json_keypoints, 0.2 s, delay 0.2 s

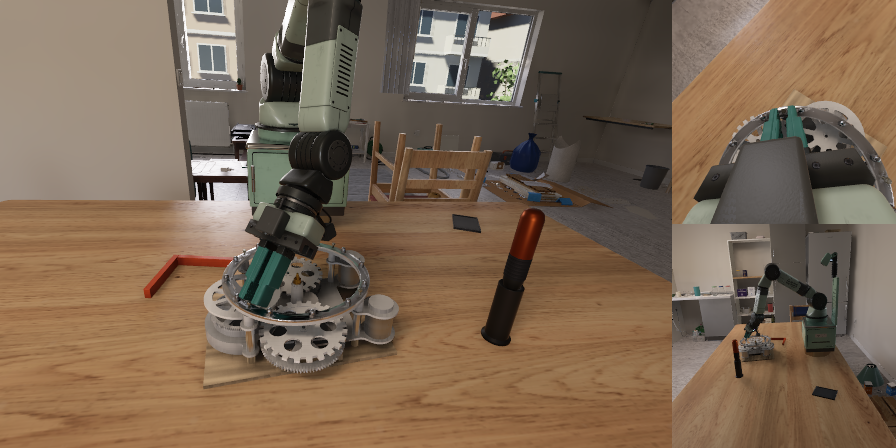R 531 -84 877, 50 -42 -76, -64 -77 1, 12. Camera 930 -52 1158, -90 16 -40, 15 99 6
{"arm": {"points": [471.9, -33.3, 968.4, 541.6, -71.3, 876.9, 521.2, -96.0, 877.3]}}

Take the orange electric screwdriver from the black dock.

{"arm": {"points": [471.7, -33.6, 1012.0, 553.8, -50.6, 918.9, 510.9, -108.5, 919.5]}}
